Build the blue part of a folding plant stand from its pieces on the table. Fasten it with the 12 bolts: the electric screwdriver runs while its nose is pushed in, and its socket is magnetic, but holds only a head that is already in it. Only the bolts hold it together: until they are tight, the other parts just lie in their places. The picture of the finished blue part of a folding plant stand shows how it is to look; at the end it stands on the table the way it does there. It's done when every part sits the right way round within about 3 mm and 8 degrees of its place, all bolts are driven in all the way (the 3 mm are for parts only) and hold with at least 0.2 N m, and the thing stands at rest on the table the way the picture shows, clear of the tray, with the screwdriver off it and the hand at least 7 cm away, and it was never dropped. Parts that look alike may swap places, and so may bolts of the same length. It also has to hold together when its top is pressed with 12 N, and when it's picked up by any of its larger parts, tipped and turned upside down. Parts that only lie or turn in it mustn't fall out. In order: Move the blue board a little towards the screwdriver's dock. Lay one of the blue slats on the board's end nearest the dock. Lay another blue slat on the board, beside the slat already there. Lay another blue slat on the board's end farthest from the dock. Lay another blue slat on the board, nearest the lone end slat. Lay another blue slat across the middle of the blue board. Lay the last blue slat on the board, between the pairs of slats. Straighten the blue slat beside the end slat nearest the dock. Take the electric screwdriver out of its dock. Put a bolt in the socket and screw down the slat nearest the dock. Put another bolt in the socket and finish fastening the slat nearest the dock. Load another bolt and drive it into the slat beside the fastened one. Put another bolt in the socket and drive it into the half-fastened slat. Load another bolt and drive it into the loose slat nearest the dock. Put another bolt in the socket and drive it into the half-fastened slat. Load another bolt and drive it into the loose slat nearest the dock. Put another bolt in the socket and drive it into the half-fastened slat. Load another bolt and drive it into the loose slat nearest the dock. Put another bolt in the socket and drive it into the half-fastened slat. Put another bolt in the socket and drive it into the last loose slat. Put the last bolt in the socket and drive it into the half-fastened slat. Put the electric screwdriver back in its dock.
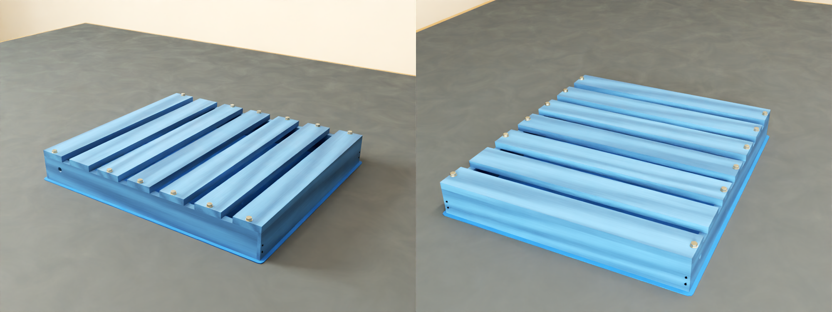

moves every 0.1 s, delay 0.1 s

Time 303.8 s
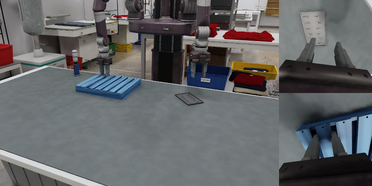C523 R441624624500600500589500455032e443497627 L578602552500600500599500511049e579478574

R500494500500498500500
R501496500500497500500
R501498501500498501500
R500499501500498501500
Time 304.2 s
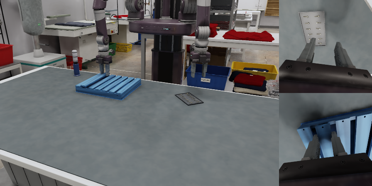C523 R442622623500600500590500457032e444495627 L578602552500600500599500511049e579478574

hold
hold
hold
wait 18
R500501501
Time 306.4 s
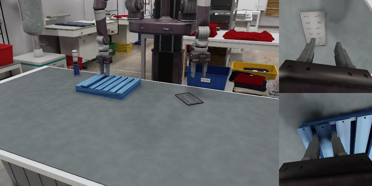C523 R441622623500600500591500459032e444495627 L578602552500600500599500511049e579478574

R500503501
R501504500
R501503500
R500501501499499500500
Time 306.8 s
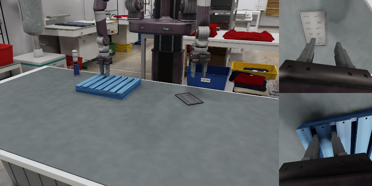C523 R442624623500600500591500459032e444497626 L578602552500600500599500511049e579478574

R500501501
R500502501500500500500
R500502501
hold
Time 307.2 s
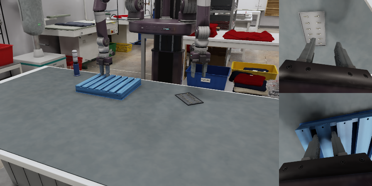C523 R441625623500600499591500459032e444498626 L578602552500600500599500511049e579478574

hold
R501501501500499500500
hold
R500501501500501500500
hold
R500501501500500500500
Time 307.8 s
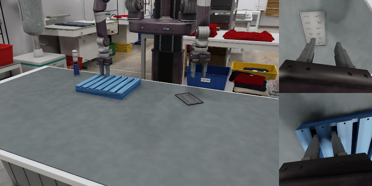C523 R441625623500600499591500459032e444498626 L578602552500600500599500511049e579478574

Re498501496
hold
hold
hold
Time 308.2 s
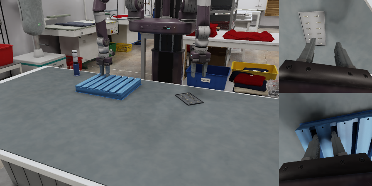C523 R441625623500600499591500459032e443498626 L578602552500600500599500511049e579478574

hold
hold
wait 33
R501501501500500500514
R501501501500500500504
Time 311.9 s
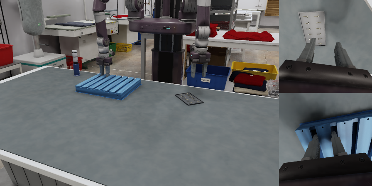C523 R441625623500600499591500459041e443498626 L578602552500600500599500511049e579478574

hold
hold
R500498500
R500497501
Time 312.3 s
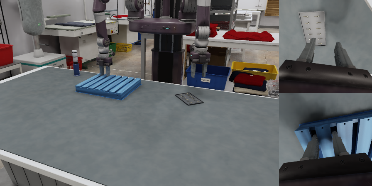C523 R442625623500600500591500459036e443498626 L578602551500600500599500511049e579478574

R500496501
R500494501
R500491501
R501490501
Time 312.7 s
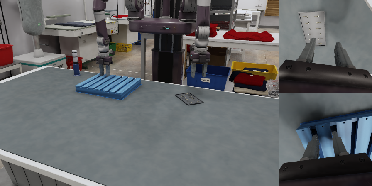C523 R441623623500600499591500459036e443495626 L578602552500600500599500511049e579478574

R501490500
R500491501
R500492501
R500495501
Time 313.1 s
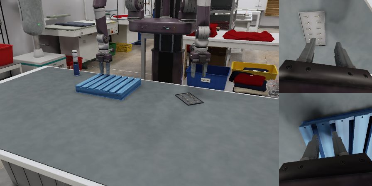C523 R442619623500600499591500459036e444492627 L578602552500600500599500511049e579478574

R500497501
hold
hold
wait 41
R499498501
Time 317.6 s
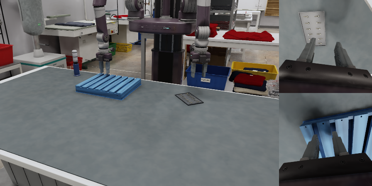C523 R441618623500600500591500459036e444491627 L578602552500600500599500511049e579478574

R495496503500499500500
R494495504
Re493498496
Re491500490
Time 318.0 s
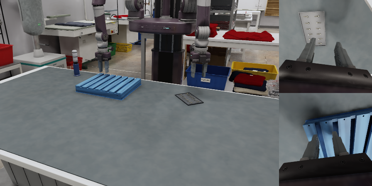C523 R440617624500600499592500460036e442490627 L578602552500600500599500511049e579478573

Re492501490 Le500502502
Re493502492
hold
Re495500494
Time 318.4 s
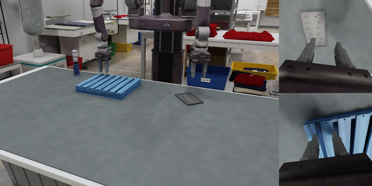C523 R440617624500600500592500460036e439490624 L578602551500600500599500511049e579478573

R501500501500500500534 Le500502502
R495495504500499500500e493497501
R487488510500497500500
R477482514500495500500
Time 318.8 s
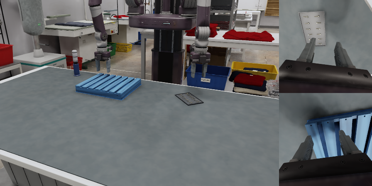C523 R437614626500600500592500462070e435487625 L578602551500600500599500511049e579478573

R471479518500495500500
R473477517500495501500
R479481514500496501500e496483522
R483484511500497500500
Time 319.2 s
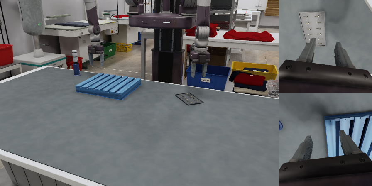C523 R425606633499600499595500469070e430479636 L578602552500600499599500511049e579478573

R483483510501497500500
R477478512500496500500
R471471517500495500500e500478527
R466466520500494499500
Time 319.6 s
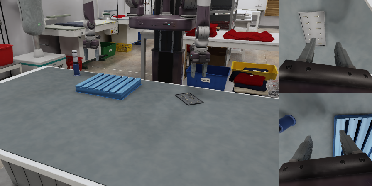C523 R415596639499600500597501475070e429471646 L578602551500600500599500511049e579478574

R466464521500494499500
R464466522500494500500
R464471522501493500500e502489523
R465478521501493500500 Le500500497
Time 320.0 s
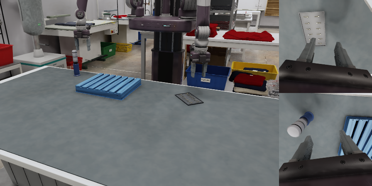C523 R400582648500600499599500485070e429462658 L578602552500600500599500511049e579478575

R467486520501494500500e496503516
R472496516500496501500 Le500500497
R481505513500497501500
R489508508501498501500
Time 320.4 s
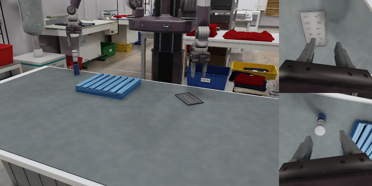C523 R387579655500600499600500492070e426465664 L578601551500600499599500511049e579478574

R496511504
R499508501
R501505501
R502503501500499500500
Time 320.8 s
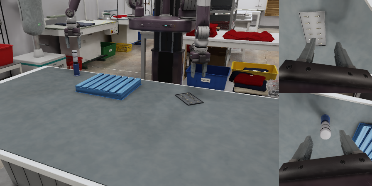C523 R386584656500600500600500493070e424468664 L578602552500600500599500511049e579478574

hold
hold
R501499500
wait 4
R501500501
R501503501
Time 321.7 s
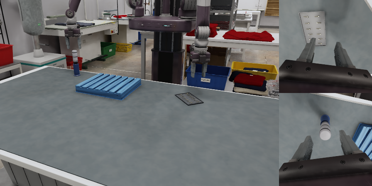C523 R386584656500600500600500493070e423469664 L578602552500600500599500511049e579478574

R501507500
R500512500
R500516500
R501519500
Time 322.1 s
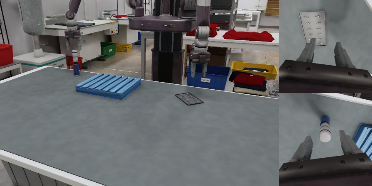C523 R386589656501600500600499493070e421473663 L578602552500600500599500511049e579478574

R501520500
R500519500
R501516501
R501512501
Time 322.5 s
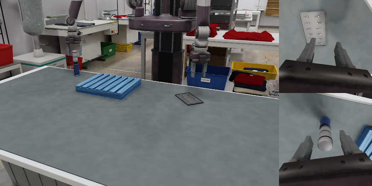C523 R386598656501600500600499493070e418480663 L578602552500600500599500511049e579478574

R501507501
R501504501
R501502501
hold
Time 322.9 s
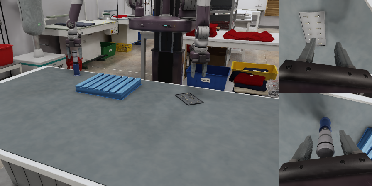C523 R386601656500600500600500493070e418483663 L578602552500600500599500511049e579478574

hold
R501498500500500501460
R501499500500500500460
R501499501500500500460
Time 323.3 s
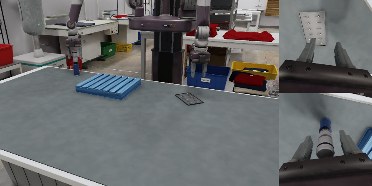C523 R386602656500600500600500493053e418483662 L578602552500600500599500511049e579478574

R500499501500500500462
hold
hold
hold
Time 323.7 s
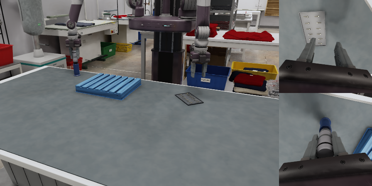C523 R386602656500600500600500493033e418483663 L578602552500600500599500511049e579478574

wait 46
R501498501
R501497501
R501494501
R502491501
R502486500
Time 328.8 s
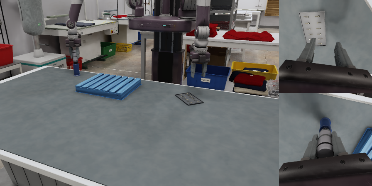C523 R386600656500600500600500493033e418481663 L578602552500600500599500511049e579478574

R502482500
R501477500
R501475501
R501472501
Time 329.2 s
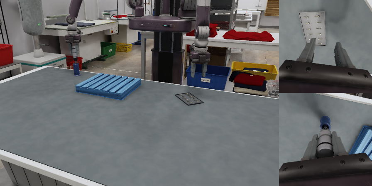C523 R386591656500600500600500493033e421474663 L578602552500600500599500511049e579478574

R501470500
R501471500
R501475500
R501479500
